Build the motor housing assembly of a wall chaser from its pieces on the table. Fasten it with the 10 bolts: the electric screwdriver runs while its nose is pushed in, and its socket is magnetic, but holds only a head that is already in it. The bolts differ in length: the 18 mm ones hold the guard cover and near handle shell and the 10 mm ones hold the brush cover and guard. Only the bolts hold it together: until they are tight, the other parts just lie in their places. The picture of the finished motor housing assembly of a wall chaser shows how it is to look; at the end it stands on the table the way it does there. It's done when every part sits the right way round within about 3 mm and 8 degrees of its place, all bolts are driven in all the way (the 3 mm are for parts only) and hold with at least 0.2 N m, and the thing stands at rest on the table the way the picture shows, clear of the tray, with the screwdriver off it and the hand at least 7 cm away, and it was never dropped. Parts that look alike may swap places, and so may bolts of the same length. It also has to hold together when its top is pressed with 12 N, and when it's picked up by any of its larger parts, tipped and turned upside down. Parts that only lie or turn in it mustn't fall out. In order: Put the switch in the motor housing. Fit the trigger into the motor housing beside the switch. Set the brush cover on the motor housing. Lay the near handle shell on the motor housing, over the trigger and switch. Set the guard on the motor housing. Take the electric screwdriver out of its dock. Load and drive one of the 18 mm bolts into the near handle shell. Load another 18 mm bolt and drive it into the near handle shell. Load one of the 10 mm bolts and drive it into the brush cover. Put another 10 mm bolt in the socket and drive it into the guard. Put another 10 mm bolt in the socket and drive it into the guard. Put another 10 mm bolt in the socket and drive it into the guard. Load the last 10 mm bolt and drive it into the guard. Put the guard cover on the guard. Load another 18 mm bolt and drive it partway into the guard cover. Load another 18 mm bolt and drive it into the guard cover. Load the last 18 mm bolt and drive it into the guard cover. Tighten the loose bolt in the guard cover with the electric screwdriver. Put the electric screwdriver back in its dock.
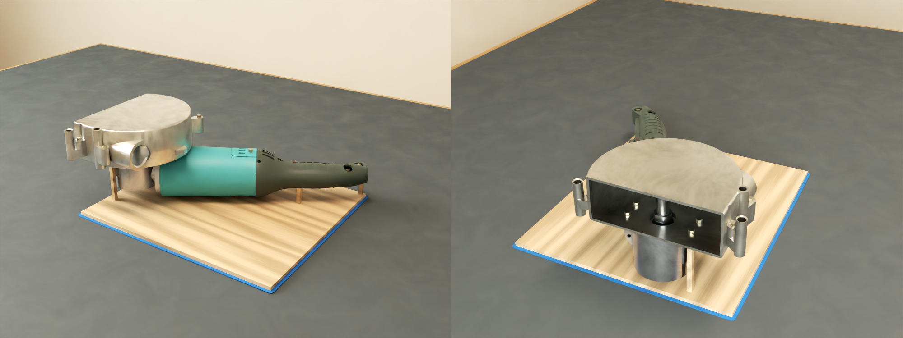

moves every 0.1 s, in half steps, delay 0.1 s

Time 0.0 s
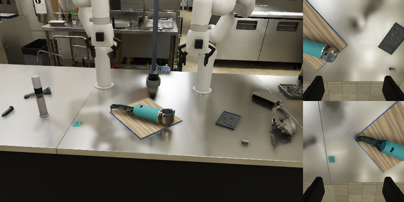C529 R445589516500600500600500494089e396532610 L554592507500600500600500494089e618531593

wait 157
L503498495498496499500
L508496482496488498500e481492507
L515492467493480497500e463486514
L524492454491472496500e448482513
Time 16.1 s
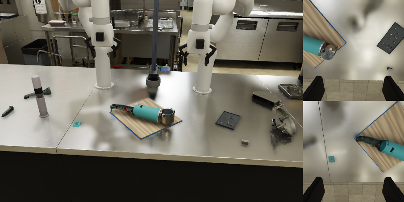C529 R445589516500600500600500494089e396532610 L555591504502600497600498502089e614530594

L532494440490464493500e435482507
L542504425490456493500e423482495
L550516415490452493500e417486479
L567536403493446492500
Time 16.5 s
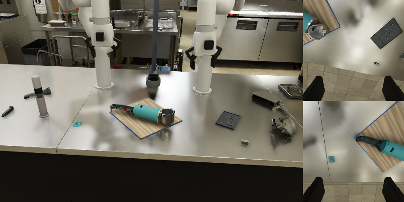C529 R445589516500600500600500494089e396532610 L564591489508599492595495532089e598526593

L580554400494446495500
L592572402496444498500
L607584408499444502500e462516412
L612596420501446507500
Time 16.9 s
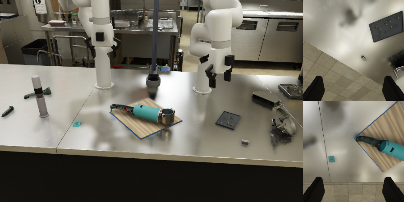C529 R445589516500600500600500494089e396532610 L581605469513599495575493566089e586528577

L619604430501446512500e518530405
L624610447503450512500e536532413
L597582462499460513500
L585570474499466513500e542526453
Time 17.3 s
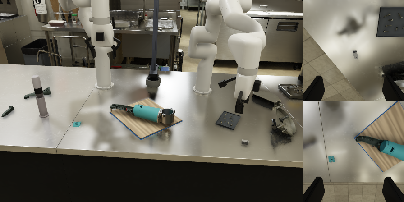C529 R445589516500600500600500494089e395532610 L604625457506600500548497588089e591534559

L567558485499474511500
L542534491497482507500
L518516495
hold
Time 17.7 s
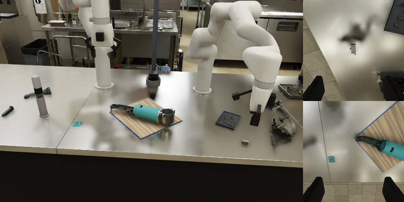C529 R445589516500600500600500494089e396532610 L614634455500600500535500594089e596538554

L500500500500500500500
hold
hold
L500500500
hold
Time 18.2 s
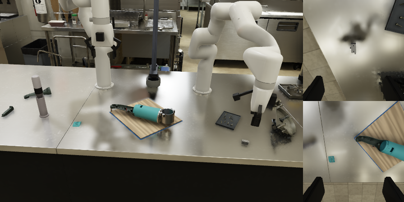C529 R445589516500600500600500494089e396532610 L615634455500600500535500594089e596538554

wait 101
L500502500
L502510501
L504524502500498500460
L506544501500496500460
L507560499500494500460
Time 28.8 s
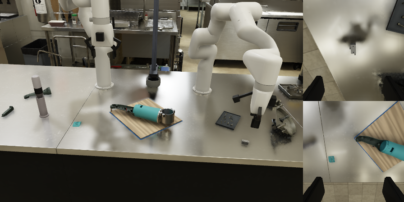C529 R445589516500600500600500494089e396532610 L615638455500600500534500594084e596539552

L507570499500494500460
L506572501500496500468
L504558500
L503546499
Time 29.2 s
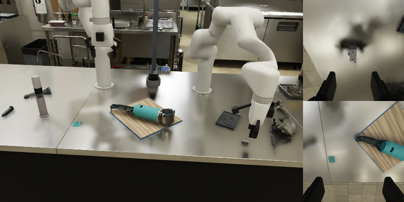C529 R445589516500600500600500494089e396532610 L617653455500600501531499595047e598543547

L499526497
L500516500
L500506500
L500504500500498500500
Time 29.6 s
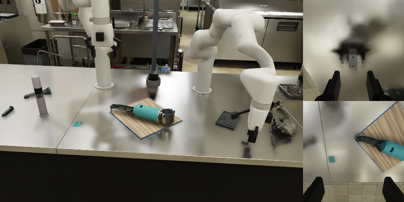C529 R445589516500600500600500494089e396532610 L617657455500600500531500595043e598544545

hold
hold
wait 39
L500502500500500500478
L500506500
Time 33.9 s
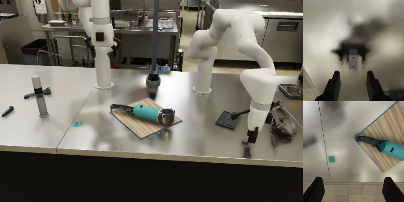C529 R445589516500600500600500494089e396532610 L617657455500600500530500595043e598544545

L500508500
L500510500
L500510500
L500512500
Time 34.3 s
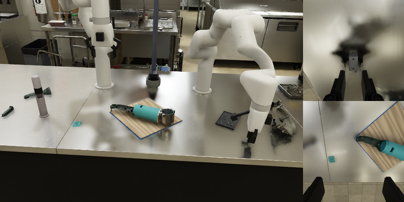C529 R445589516500600500600500494089e396532610 L617659455500600500530500595021e598545544

L500510500
L500510500
L500508500
L500508500
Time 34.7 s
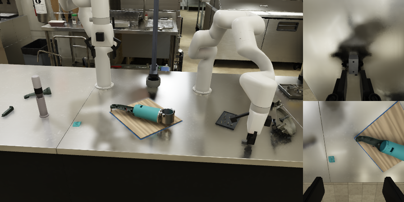C529 R445589516500600500600500494089e396532610 L617661455500600500530500595021e598546543

L500504500
hold
L500502500
hold
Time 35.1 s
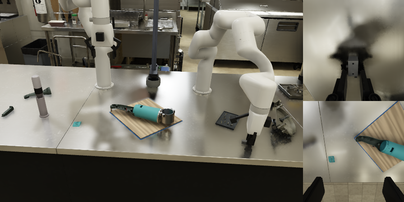C529 R445589516500600500600500494089e396532610 L617662455500600500530500595021e598546543

hold
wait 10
L500500500500500500479
hold
hold
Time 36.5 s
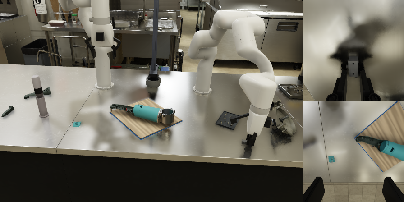C529 R445589516500600500600500494089e396532610 L617662455500600500530500595018e598546543

hold
hold
hold
hold
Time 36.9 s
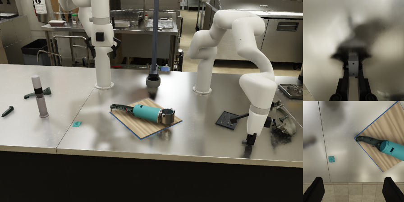C529 R445589516500600500600500494089e396532610 L617662455500600500530500595014e598546543

L500498500
L500496500
L500492500
L500486500
L500478500
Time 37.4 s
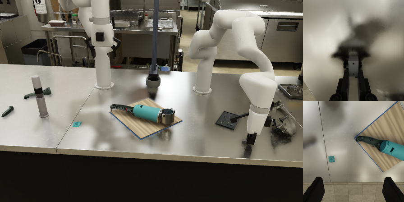C529 R445589516500600500600500494089e396532610 L617660455500600500530500595014e598546544

L498470499
L498468499
L498470499
L500476500
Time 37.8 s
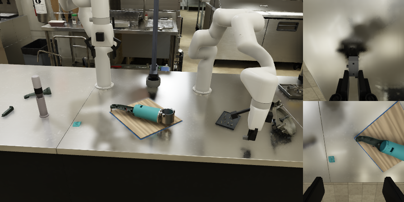C529 R445589516500600500600500494089e396532610 L616654455500600500530500595014e598543546

L501480498
L500492500
hold
hold
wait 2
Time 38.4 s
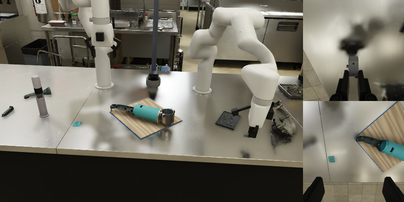C529 R445589516500600500600500494089e396532610 L616652454500600500530500595014e598543547

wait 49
R495502502 L494496504
R485506504 L484490506
R469512510 L468482512
R454518514 L451476519
R437524517 L434472529500502500500
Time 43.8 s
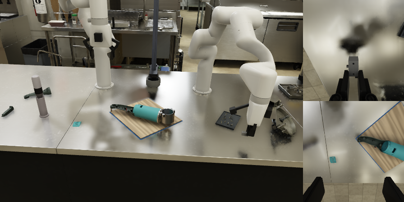C529 R441591518500600500600500494089e392534614 L612649456500600500530500595014e596540551

R427528519 L421468532
R417532523 L412466538
R414532524 L409468539502502501500
R414532524 L410470537
